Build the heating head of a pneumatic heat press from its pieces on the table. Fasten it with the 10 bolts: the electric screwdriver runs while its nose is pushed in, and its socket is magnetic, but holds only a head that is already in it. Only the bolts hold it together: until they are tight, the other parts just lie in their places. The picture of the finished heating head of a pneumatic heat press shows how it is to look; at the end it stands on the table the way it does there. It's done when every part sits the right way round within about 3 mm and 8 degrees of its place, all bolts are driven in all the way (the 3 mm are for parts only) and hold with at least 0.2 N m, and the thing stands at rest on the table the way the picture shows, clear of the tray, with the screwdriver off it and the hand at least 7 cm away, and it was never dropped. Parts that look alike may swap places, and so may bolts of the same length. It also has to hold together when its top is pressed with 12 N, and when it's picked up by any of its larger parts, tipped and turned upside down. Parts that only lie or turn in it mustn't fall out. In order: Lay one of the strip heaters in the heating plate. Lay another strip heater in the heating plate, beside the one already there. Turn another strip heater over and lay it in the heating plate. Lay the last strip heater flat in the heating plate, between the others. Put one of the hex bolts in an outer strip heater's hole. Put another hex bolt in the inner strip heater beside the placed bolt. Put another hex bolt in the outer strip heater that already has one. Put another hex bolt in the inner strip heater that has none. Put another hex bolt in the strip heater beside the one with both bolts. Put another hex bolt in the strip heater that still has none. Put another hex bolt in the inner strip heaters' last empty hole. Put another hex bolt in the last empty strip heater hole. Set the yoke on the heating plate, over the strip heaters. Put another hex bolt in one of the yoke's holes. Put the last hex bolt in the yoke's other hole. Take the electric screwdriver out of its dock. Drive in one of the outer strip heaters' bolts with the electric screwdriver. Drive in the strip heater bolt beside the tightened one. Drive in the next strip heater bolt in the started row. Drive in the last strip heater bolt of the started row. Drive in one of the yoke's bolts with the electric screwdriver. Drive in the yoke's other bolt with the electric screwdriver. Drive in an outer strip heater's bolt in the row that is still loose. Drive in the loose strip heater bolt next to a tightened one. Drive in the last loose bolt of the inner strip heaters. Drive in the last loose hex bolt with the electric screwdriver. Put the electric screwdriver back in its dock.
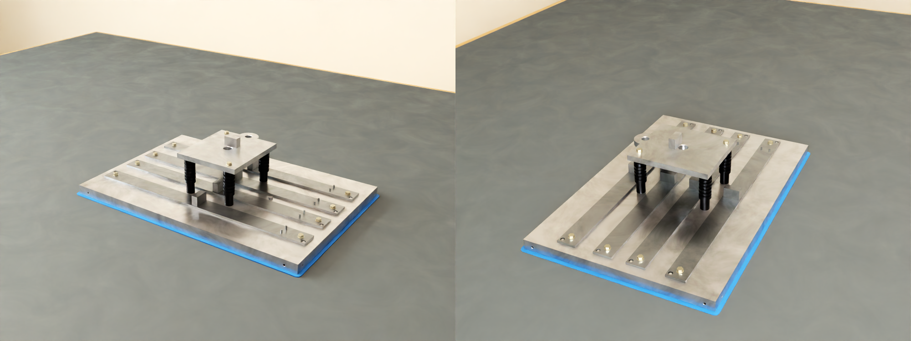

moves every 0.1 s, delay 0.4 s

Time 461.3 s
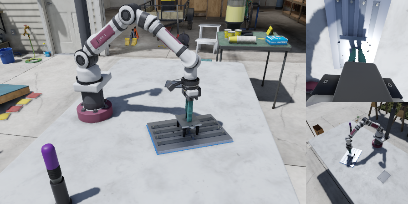C528 R537629460504600500522500403007

R500500500
R500500500
R500501500
hold
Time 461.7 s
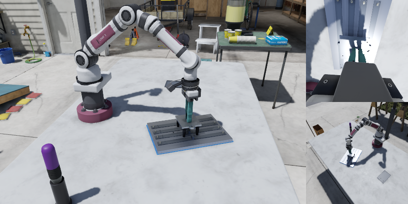C528 R537630460503600501522500403007

hold
hold
hold
hold
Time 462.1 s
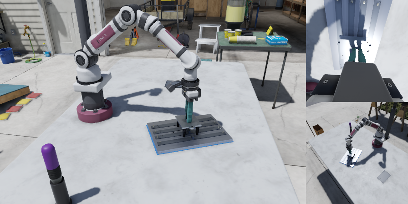C528 R537630460503600501522500403007

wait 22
R500501500500500500515
R500501500500500500508
hold
hold
hold
hold
hold
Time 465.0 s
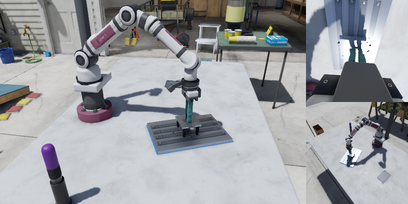C528 R537630460503600501522500403013

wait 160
R500497500
R500493501500499500500
R503487505500496500500
R507484511500492500503
R514484520500484500500
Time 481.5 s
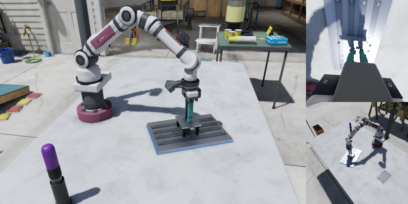C528 R537630460503600501522500403015

R520486529500477500500
R523491538500471500496
R524496545500468500500
R525500548501466500500
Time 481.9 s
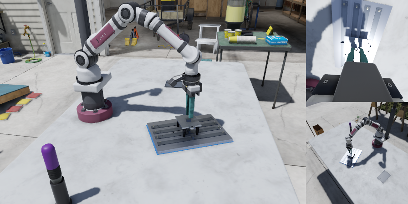C528 R538626462504600501528500404015

R524502549501466500500
R522503550501466500500
R519503551501466499500
R516503551501466499500
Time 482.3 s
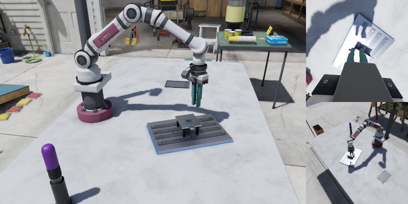C528 R548621481502600501567499426014

R514504553501466499500
R510506554501467499500
R508506555501467499500
R506507555501467500500
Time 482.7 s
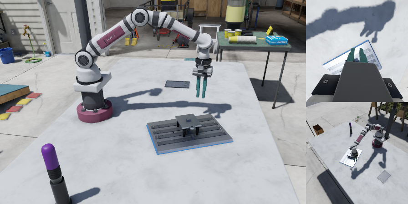C528 R556622501501600502592500461014

R505507555501468500500
R502507555501468499500
R500507555501468499500
R498507554501469499500
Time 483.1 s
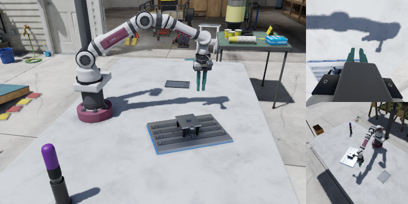C528 R559624524500600503600500509014

R495508554501469500500
R492510553501469500500
R491512552501470500500
R489513552501470500500
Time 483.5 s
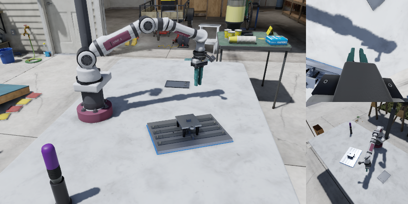C528 R558628550498600502581500558014

R487514550501472500500
R488516543501476499500
R490517534501481500500
R493517522501487500500
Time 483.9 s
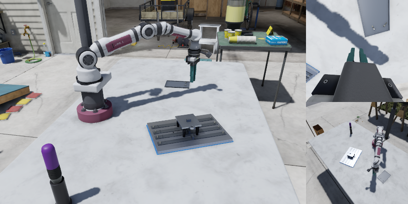C528 R553632572497600501549501587014

R496515512501493500500
R499511506
R500507502
R501503501
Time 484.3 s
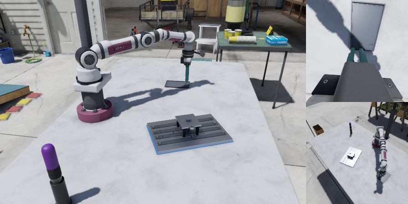C528 R547638588497600500518501598014

R501501500
hold
hold
hold
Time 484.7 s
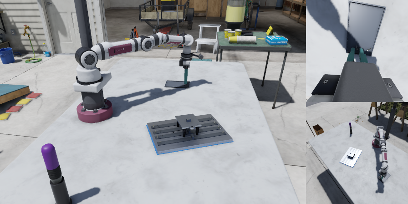C528 R546642590497600501514500599014

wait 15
R500500500500500500486
hold
R500501500
R500502500
R500502500
R501502500
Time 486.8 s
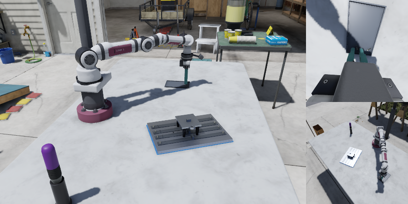C528 R546642590497600501515500599014

R501502500500501500500
R500502500
R500502500
R500502500
